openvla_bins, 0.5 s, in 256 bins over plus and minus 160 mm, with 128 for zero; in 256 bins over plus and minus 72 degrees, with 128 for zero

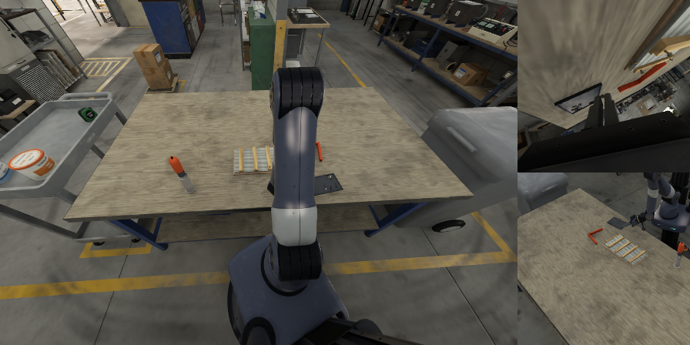R 209 27 788, 61 -12 79, -52 -81 28, 7. Base. Camera 688, 0 -60 -80

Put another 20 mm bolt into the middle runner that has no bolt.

99 124 122 165 137 166 1 128 128 128
